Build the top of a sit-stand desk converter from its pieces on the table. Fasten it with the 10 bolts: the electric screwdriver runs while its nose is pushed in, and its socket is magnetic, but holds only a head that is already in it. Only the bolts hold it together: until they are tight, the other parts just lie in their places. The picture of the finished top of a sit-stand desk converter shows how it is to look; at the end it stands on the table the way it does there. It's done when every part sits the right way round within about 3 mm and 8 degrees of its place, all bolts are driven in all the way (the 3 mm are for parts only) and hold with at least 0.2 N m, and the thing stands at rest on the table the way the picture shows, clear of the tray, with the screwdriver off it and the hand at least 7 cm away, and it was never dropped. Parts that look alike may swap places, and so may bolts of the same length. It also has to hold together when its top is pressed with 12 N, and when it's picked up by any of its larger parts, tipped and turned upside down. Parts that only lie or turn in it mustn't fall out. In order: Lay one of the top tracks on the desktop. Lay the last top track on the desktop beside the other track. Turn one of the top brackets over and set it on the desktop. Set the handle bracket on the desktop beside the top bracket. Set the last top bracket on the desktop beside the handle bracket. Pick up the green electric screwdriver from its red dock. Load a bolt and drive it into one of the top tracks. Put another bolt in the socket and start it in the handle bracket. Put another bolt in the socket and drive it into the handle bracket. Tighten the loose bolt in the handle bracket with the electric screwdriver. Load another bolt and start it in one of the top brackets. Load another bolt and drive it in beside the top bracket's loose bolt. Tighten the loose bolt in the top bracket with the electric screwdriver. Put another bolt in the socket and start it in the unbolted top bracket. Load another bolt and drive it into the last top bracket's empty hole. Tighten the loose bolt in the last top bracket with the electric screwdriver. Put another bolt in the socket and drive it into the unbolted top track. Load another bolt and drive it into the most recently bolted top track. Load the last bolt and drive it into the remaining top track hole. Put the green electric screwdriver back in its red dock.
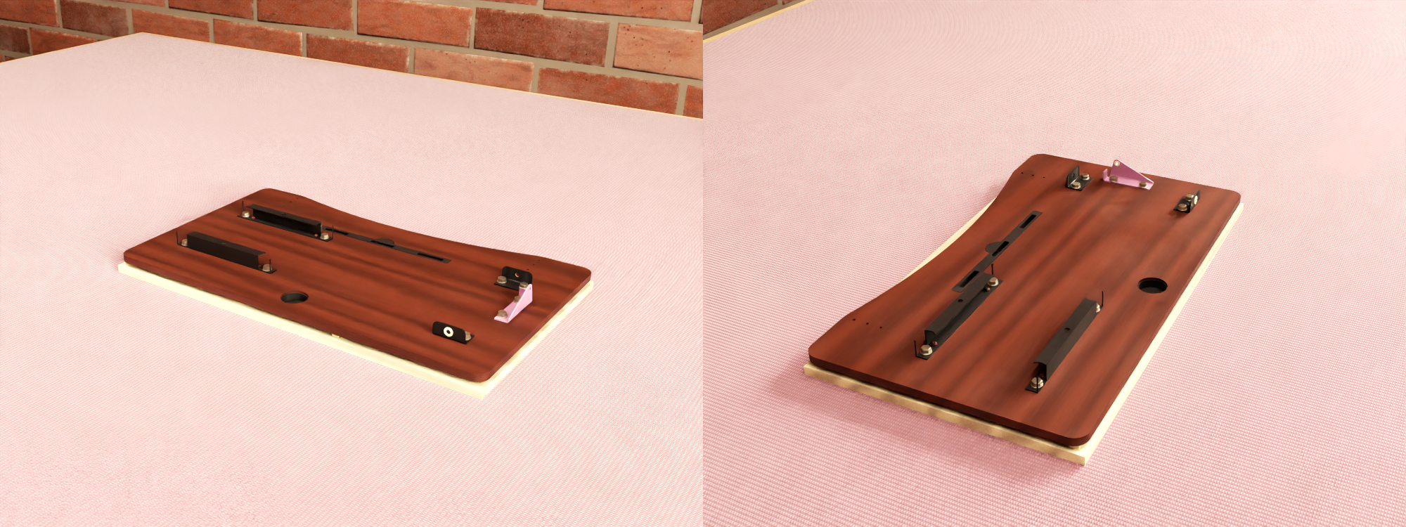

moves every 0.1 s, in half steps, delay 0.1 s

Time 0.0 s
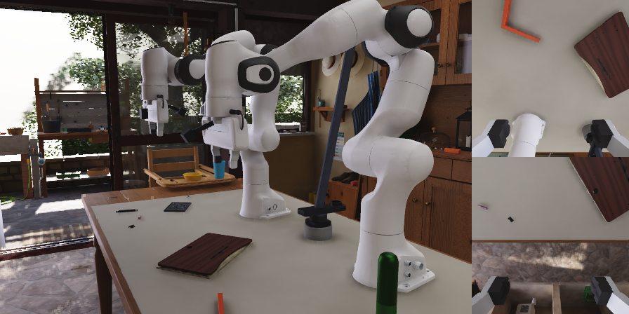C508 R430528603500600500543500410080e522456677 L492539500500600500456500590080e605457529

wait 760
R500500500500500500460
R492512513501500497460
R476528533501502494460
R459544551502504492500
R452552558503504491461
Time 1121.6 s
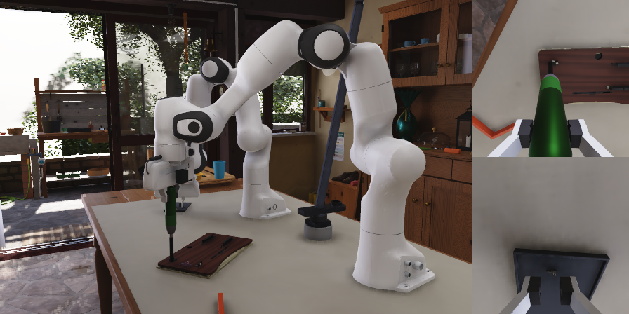C508 R431617696499600500400499500018e479467691 L451570539497600503545499589033e557466517

L500500500
hold
hold
hold
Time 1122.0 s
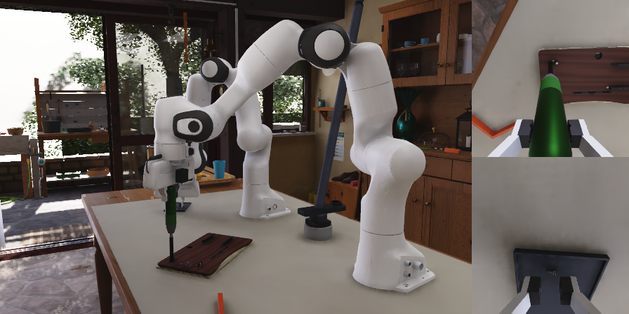C508 R431617696500600500400500500018e479467691 L451570539497600503545499589033e557466517

hold
hold
hold
hold
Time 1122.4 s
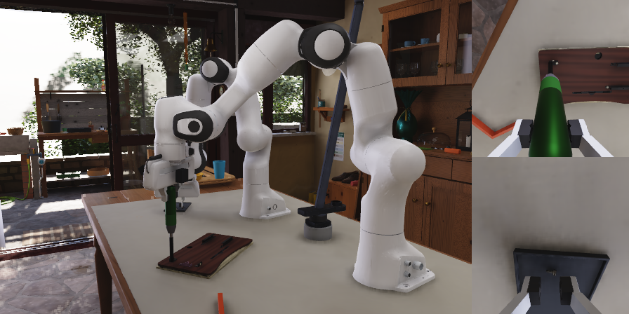C508 R431617696500600500400500500018e479467691 L451570539497600503545499589033e557466517

hold
hold
hold
hold
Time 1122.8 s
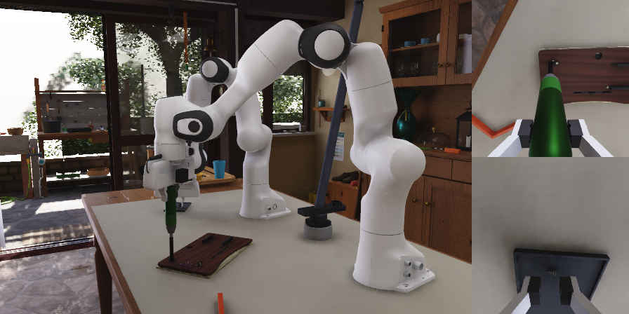C508 R431617696500600500400500500018e479467691 L451570539497600503545499589033e557466517

L500500500
hold
hold
hold
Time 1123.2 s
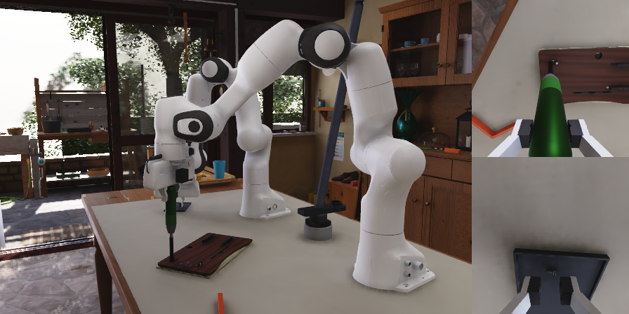C508 R431617696500600500400500500018e479467691 L451570539497600503545499589033e557466517

hold
hold
hold
hold
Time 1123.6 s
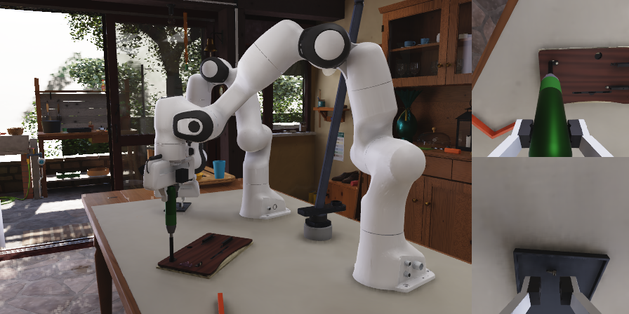C508 R431617696500600500400500500018e479467691 L451570539497600503545499589033e557466517

hold
hold
hold
hold
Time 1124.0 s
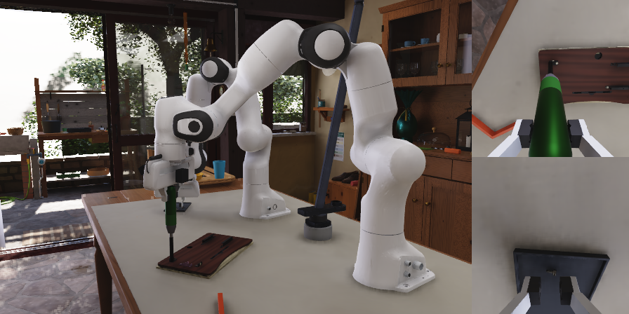C508 R431617696500600500400500500018e479467691 L451570539497600503545499589033e557466517

hold
hold
hold
hold
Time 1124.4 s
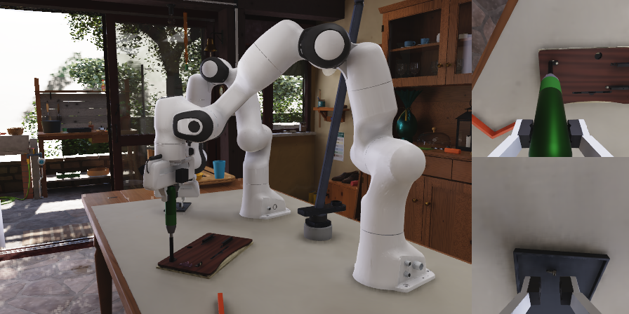C508 R431617696500600500400500500018e479467691 L451570539497600503545499589033e557466517

hold
hold
hold
hold
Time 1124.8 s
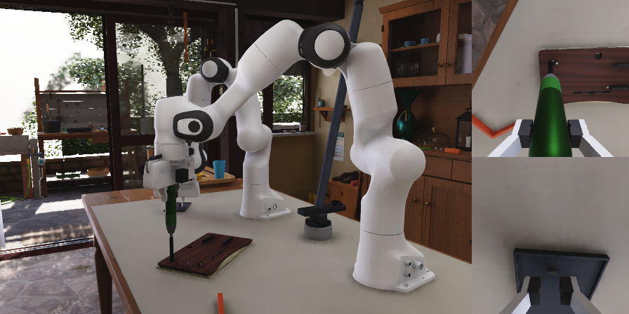C508 R431617696500600500400500500018e479467691 L451570539497600503545499589033e557466517

hold
hold
hold
hold
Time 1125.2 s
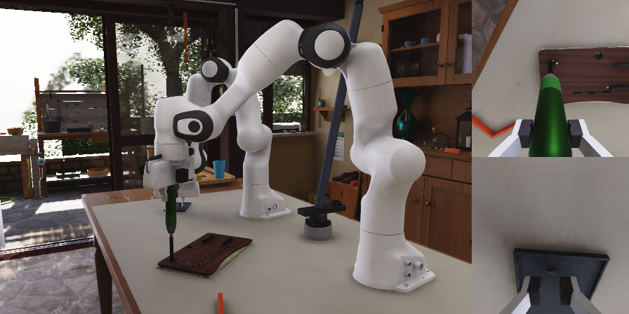C508 R431617696500600500400500500018e479467691 L451570539497600503545499589033e557466517

hold
hold
hold
hold
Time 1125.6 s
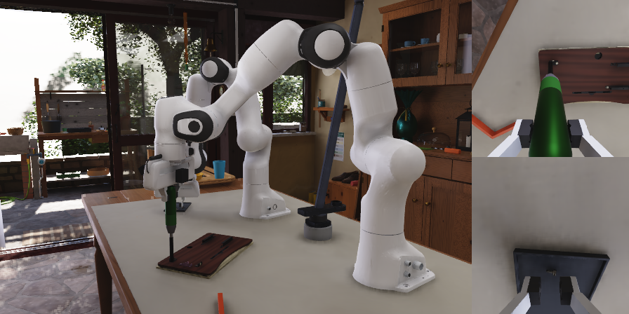C508 R431617696500600500400500500018e479467691 L451570539497600503545499589033e557466517

hold
hold
hold
hold
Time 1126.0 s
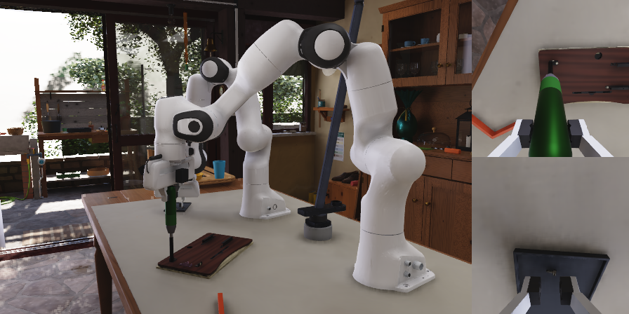C508 R431617696500600500400500500018e479467691 L451570539497600503545499589033e557466517

hold
hold
hold
hold
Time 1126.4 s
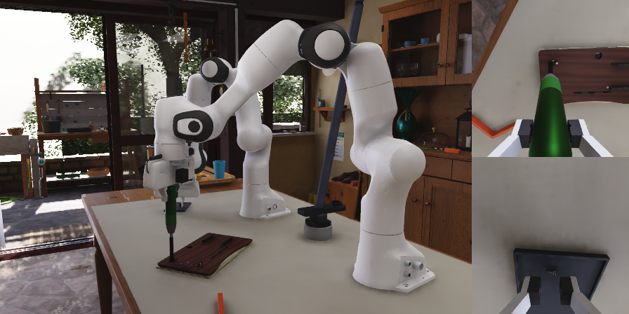C508 R431617696500600500400500500018e479467691 L451570539497600503545499589033e557466517

hold
hold
hold
hold
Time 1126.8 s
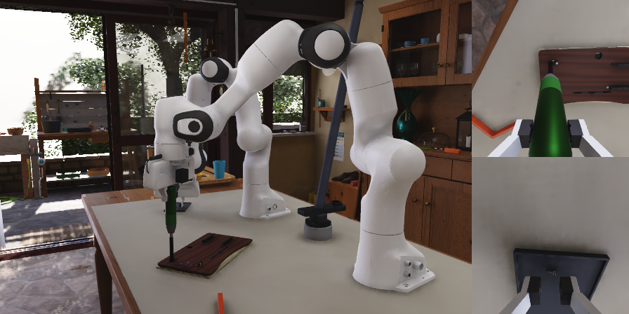C508 R431617696500600500400500500018e479467691 L451570539497600503545499589033e557466517

hold
hold
hold
hold
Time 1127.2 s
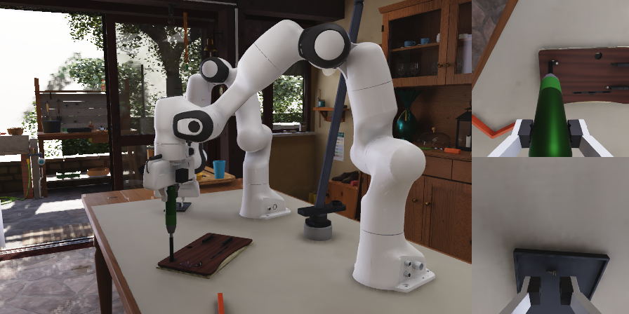C508 R431617696500600500400500500018e479467691 L451570539497600503545499589033e557466517

hold
hold
R499508503
R498514504
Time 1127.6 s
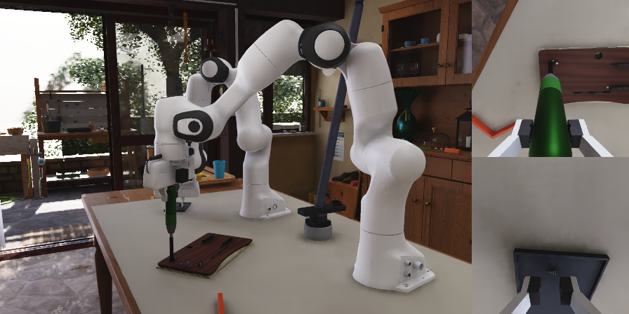C508 R431617696499600500400499500018e479468691 L451570539497600503545499589033e557466517

R499514503
R498508501
R498504501
R498504501
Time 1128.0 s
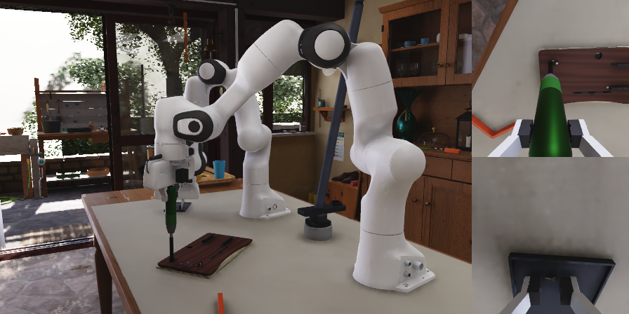C508 R431619696500600499400500500018e476469692 L451570539497600503545499589033e557466517

R500504500
R500504500
hold
hold
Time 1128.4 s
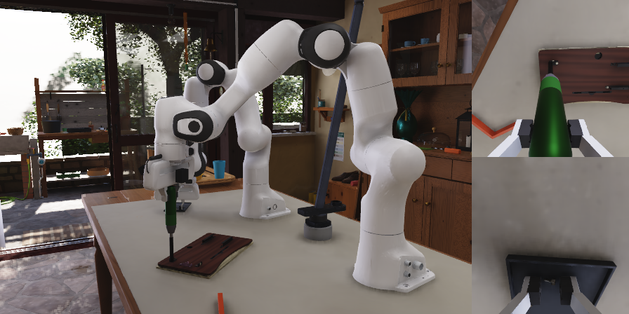C508 R431620696499600499400499500018e475470692 L451570539497600503545499589033e557466517

hold
hold
hold
hold
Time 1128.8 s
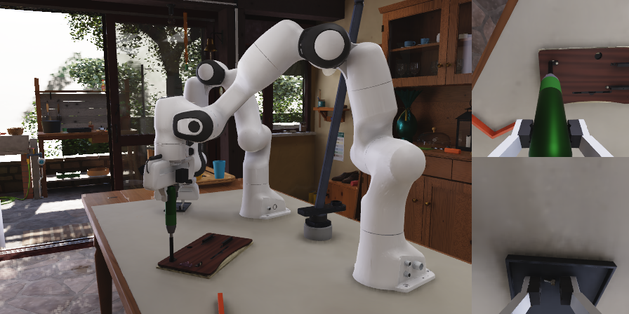C508 R431620696499600500400499500018e475470692 L451570539497600503545499589033e557466517

hold
hold
hold
hold
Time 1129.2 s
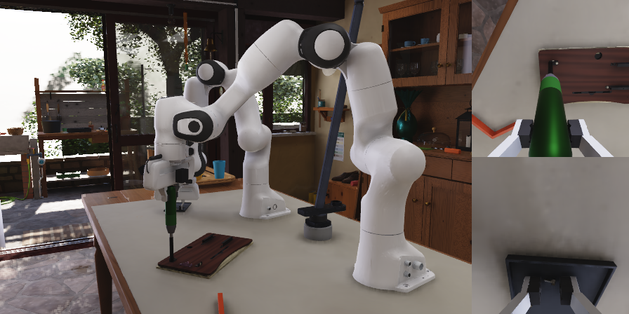C508 R431620696499600500400499500018e475470692 L451570539497600503545499589033e557466517

hold
hold
hold
hold
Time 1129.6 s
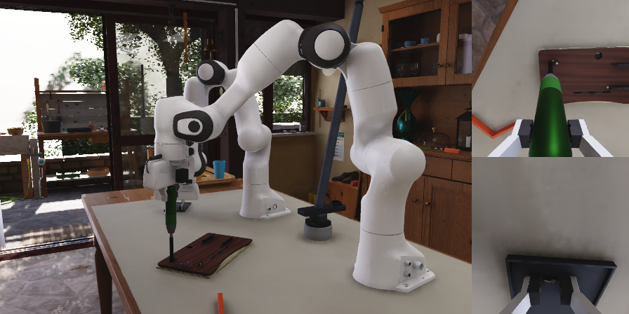C508 R431620696499600500400499500018e475470692 L451570539497600503545499589033e557466517

hold
R500502500
hold
hold
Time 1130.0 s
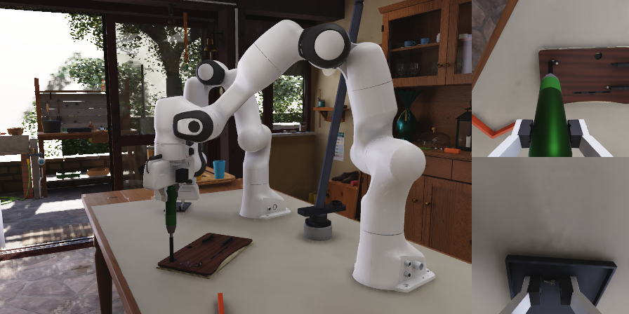C508 R431620696500600499400500500018e475470692 L451570539497600503545499589033e557466517

hold
hold
hold
hold
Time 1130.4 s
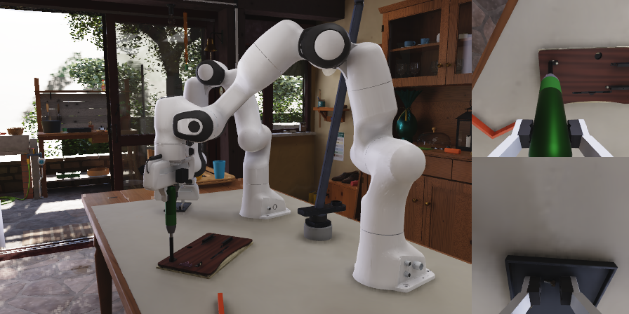C508 R431620696500600500400500500018e475470692 L451570539497600503545499589033e557466517

hold
hold
hold
hold
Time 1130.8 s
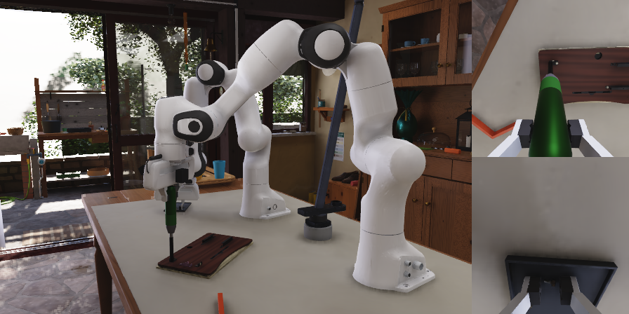C508 R431620696499600500400499500018e475470692 L451570539497600503545499589033e557466517

hold
R500500500500500500497
hold
hold
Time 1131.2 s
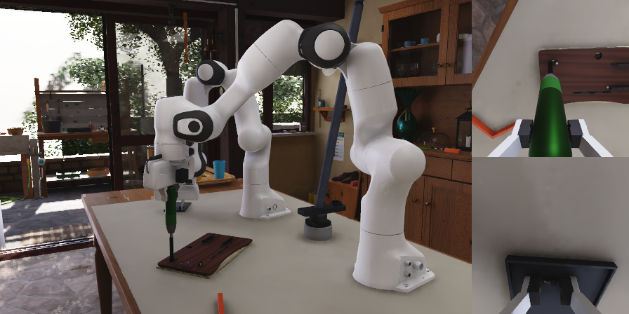C508 R431620696499600500400499500015e475470692 L451570539497600503545499589033e557466517

R500500500500500500497
hold
R500500500500500500497
hold
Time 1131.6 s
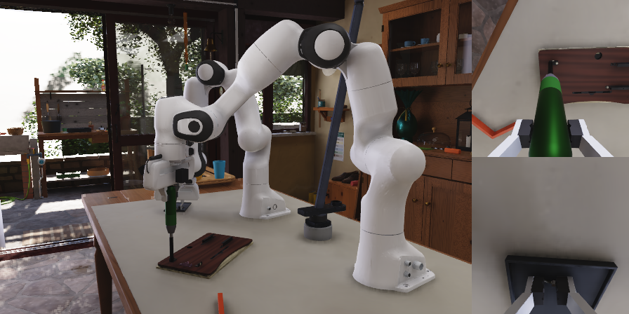C508 R431620696500600500400500500011e475470692 L451570539497600503545499589033e557466517

hold
hold
hold
hold
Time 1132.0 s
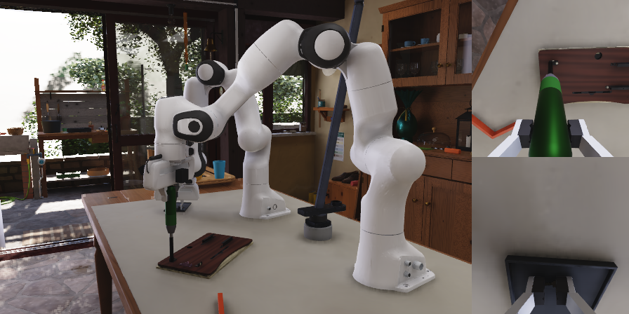C508 R431620696500600500400500500011e475470692 L451570539497600503545499589033e557466517

hold
hold
hold
hold
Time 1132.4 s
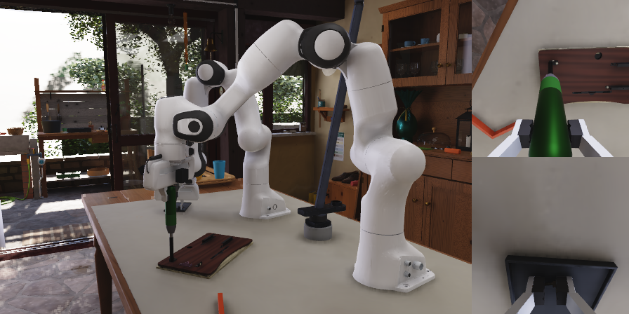C508 R431620696500600500400500500011e475470692 L451570539497600503545499589033e557466517

hold
hold
hold
hold
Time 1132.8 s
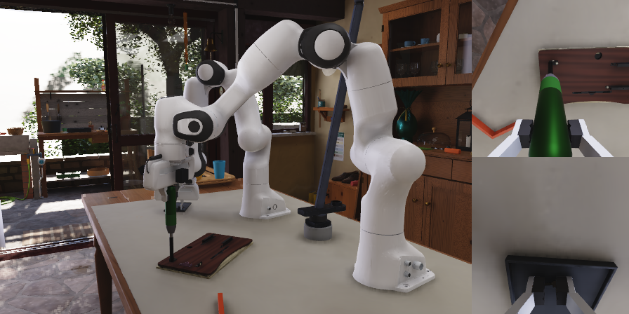C508 R431620696500600500400500500011e475470692 L451570539497600503545499589033e557466517

hold
hold
hold
hold
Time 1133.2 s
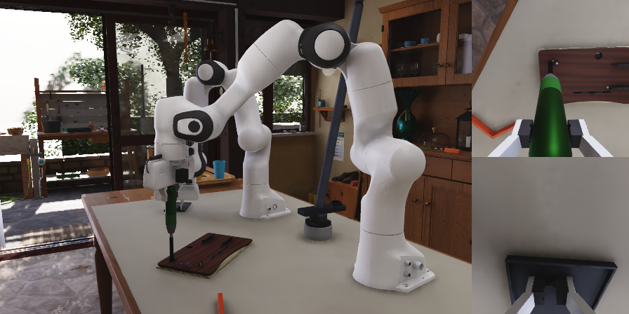C508 R431620696500600500400500500011e475470692 L451570539497600503545499589033e557466517

hold
hold
hold
hold
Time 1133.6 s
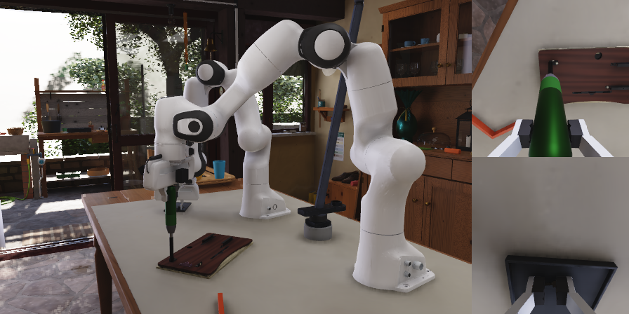C508 R431620696500600500400500500011e475470692 L451570539497600503545499589033e557466517

R500498500
R498488504500496500500
R498478508500492500500
R495482518500484500500
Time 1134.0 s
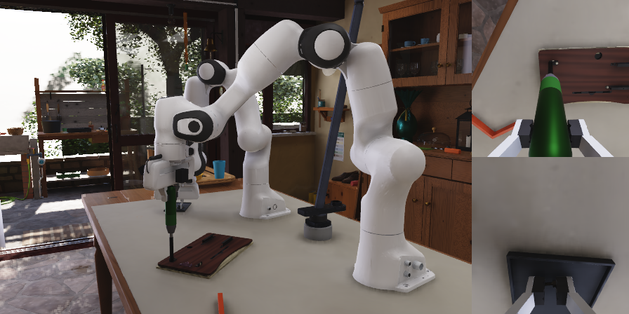C508 R431618697499600500400499497011e478469692 L451570539497600502545499589033e557466517

R492494524500474500500
R492500532500468500500
R494500530500466500500
R493500533500468500500
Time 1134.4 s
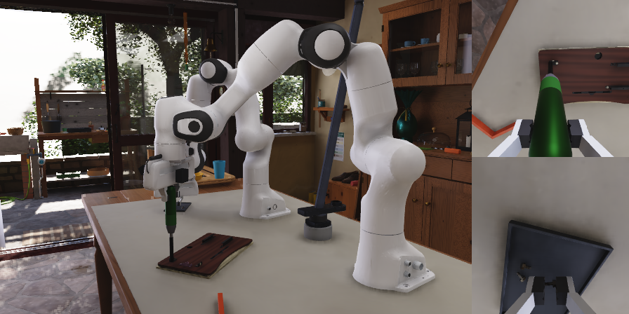C508 R429617703500600500403500475011e479469696 L451570539497600503545499589033e557466517

R493500533500468500500
R493498533500468500500
R492498532498468501500
R492500532498468501500e508506531
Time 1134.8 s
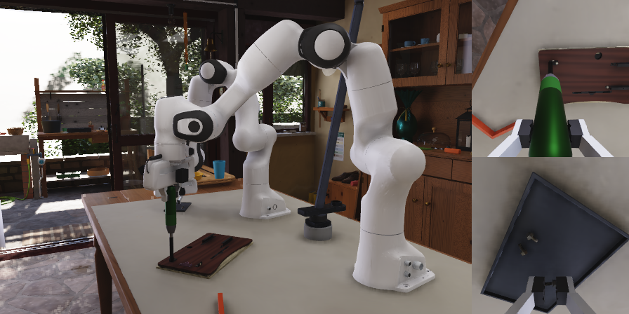C508 R428617710500600500413499452011e480469702 L451570539497600503545499589033e557466517

R495500532500468500500
R494500530500470500500
R494500528500474500500
R496510519500482500500
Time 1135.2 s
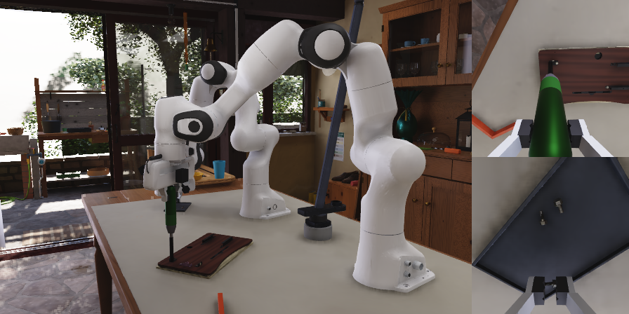C508 R427617717500600499426500433011e482471707 L451570539497600503545499589033e557466517

R498516511501490502500
R499518503
R498508501
hold
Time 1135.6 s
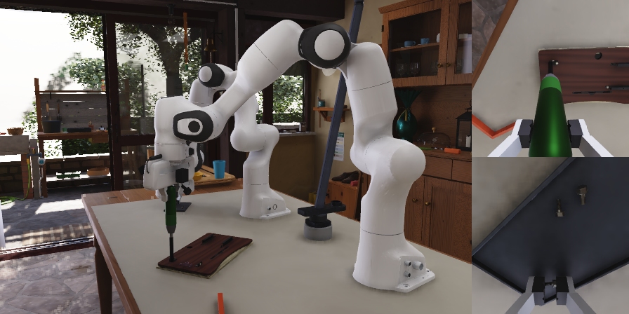C508 R426620718499600500429499429011e479473708 L451570539497600503545499589033e557466517

hold
hold
hold
hold
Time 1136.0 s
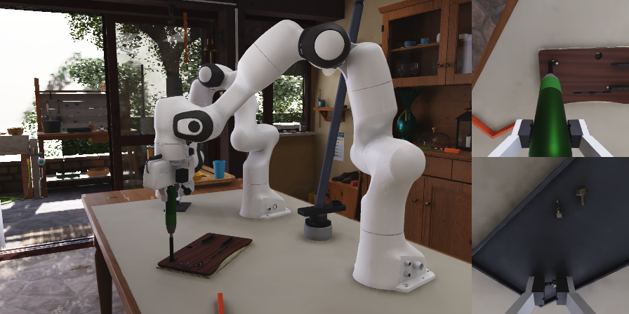C508 R426620718499600500429499430011e479473708 L451570539497600503545499589033e557466517

hold
hold
hold
hold
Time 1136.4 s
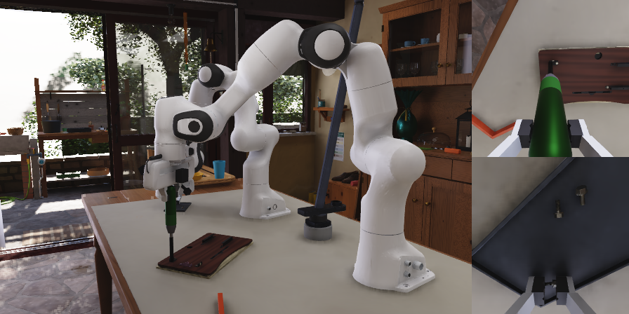C508 R426620718499600500429499430011e479473708 L451570539497600503545499589033e557466517

hold
hold
hold
hold
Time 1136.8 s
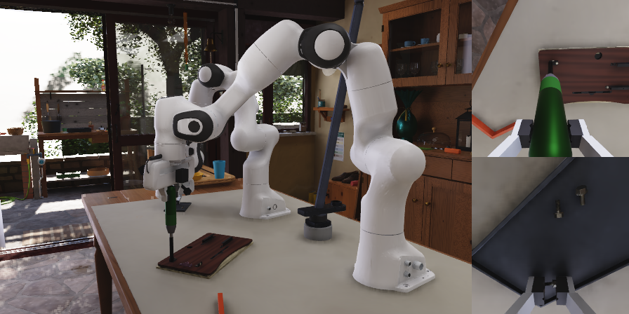C508 R426620718499600500429499430011e479473708 L451570539497600503545499589033e557466517

hold
R500500500499498498509
hold
R500500500500500500500
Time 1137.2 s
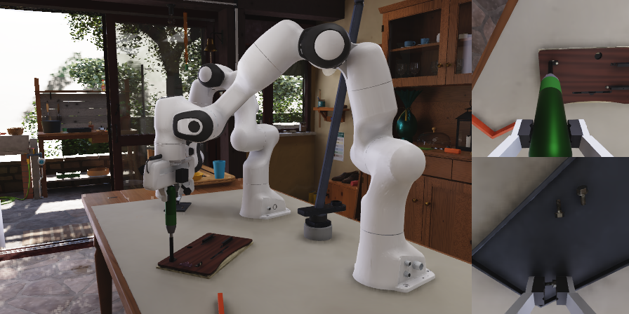C508 R426620718500600499429499429011e479473709 L451570539497600503545499589033e557466517

hold
hold
hold
hold
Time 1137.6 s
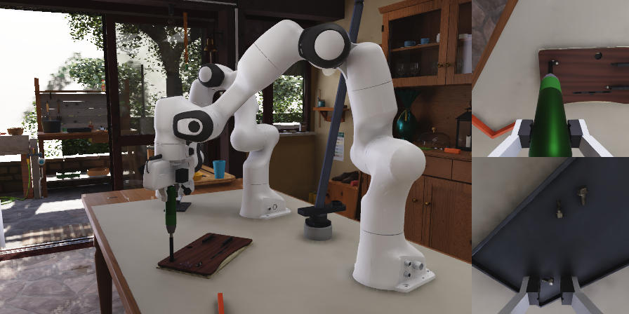C508 R426620718500600500429499429020e479473708 L451570539497600503545499589033e557466517

hold
hold
hold
hold
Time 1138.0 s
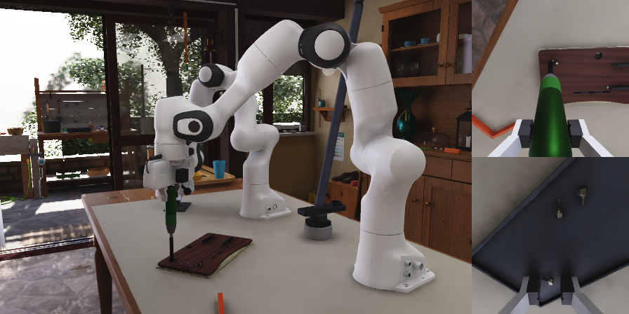C508 R426620718500600500429499429020e479473708 L451570539497600503545499589033e557466517

hold
hold
hold
hold
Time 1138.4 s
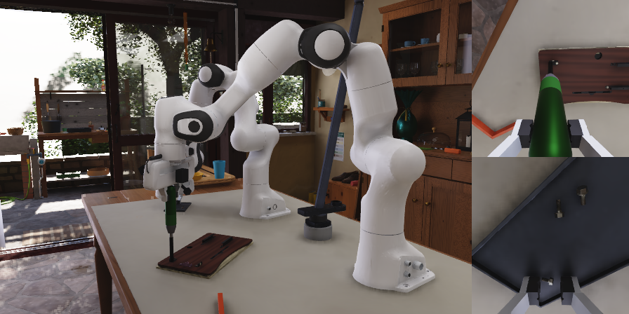C508 R426620718500600500429499429020e479473708 L451570539497600503545499589033e557466517

hold
R500494500500502500497
R500484500500504500500
R501478502500512500500
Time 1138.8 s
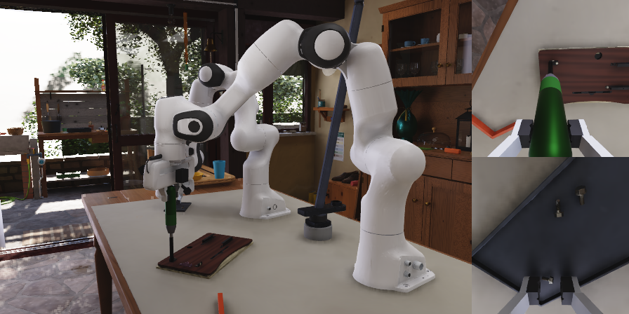C508 R426618718499600500428499430017e480472708 L451570539497600503545499589033e557466517

R501488502500522500497
R501496502500530500500
R502500499500534500496
R501500502500536500500
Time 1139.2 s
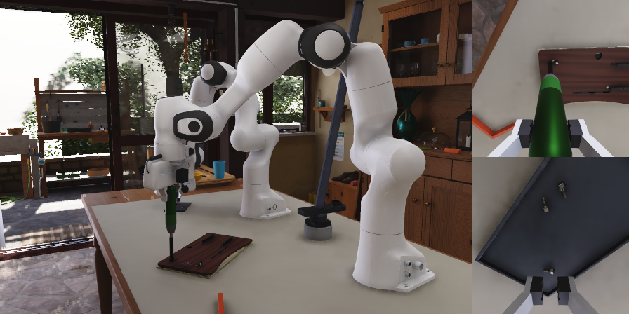C508 R426617718499600500417499444009e482471706 L451570539497600503545499589033e557466517

R501500502500536500500
R501500502500534500500e499500498
R501500502500534500500
R501500502500534500500
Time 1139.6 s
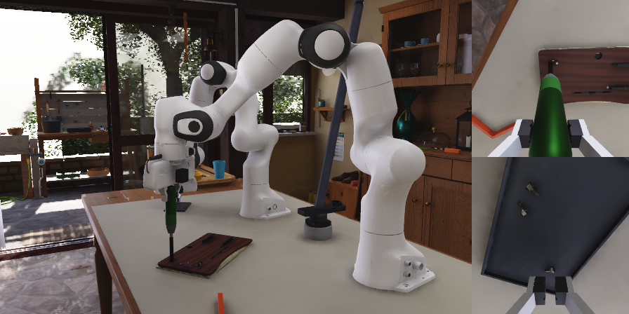C508 R426617719499600499404499471009e481470705 L451570539497600503545499589033e557466517

R501500502500534500500
R501500502500536500500
R501500502500536500500
R500500500500534500500
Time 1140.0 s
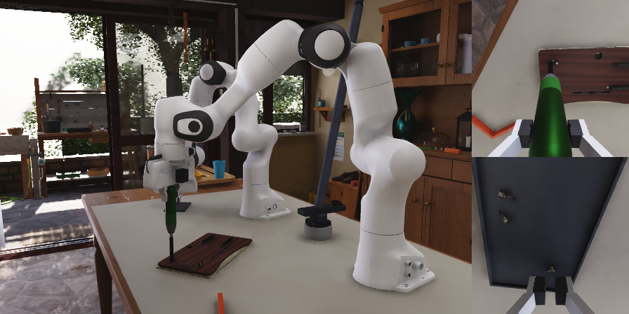C508 R427617719499600499400499498009e480470703 L451570539497600503545499589033e557466517

R503500501500534500500
R503500501502534499500
R501500502502534499500
R500500500500534500500
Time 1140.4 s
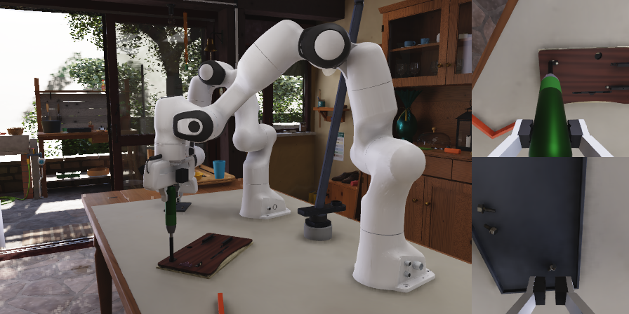C508 R427617719499600500403499524009e479470701 L451570539497600503545499589033e557466517

R501500502500536500500
R503500501500536500500
R503500501500534500500
R500500500500534500500
